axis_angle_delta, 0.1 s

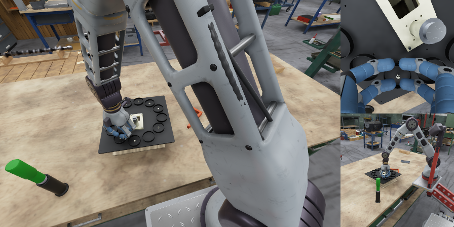R 682 269 100, -3 3 -100, -61 -80 -1, 6, tips 18 -11 131, 18 10 130, -18 11 131, -18 -11 131. Base. Head -16 48. Camera 290 168 614, 64 -18 -74, -27 -96 0

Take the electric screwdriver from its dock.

position: -0.2 0.0 1.9; gripper: 0.6; thumb: 0.0 0.1 0.0; index: 0.0 0.0 0.0; middle: 0.0 0.0 0.0; ring: 0.0 0.0 0.0
base: 0.0 0.0 0.0
